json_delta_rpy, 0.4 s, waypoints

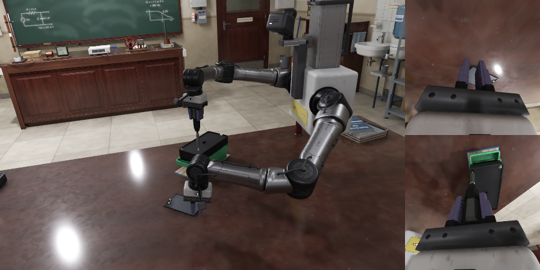R 571 58 304, 0 0 -100, 80 -61 0, 29. L 599 428 89, 11 -4 -99, 99 -11 11, 16. Base. Camera 592 1327 779, -3 -91 -41, -100 6 -6

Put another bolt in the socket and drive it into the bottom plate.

{"right": {"position": {"x": -0.1, "y": -0.4, "z": -6.3}, "grip": 0.00}, "left": {"position": {"x": 10.4, "y": 13.2, "z": -0.8}, "rotation": {"roll": 1.8, "pitch": 4.3, "yaw": 16.6}, "grip": 0.16}}
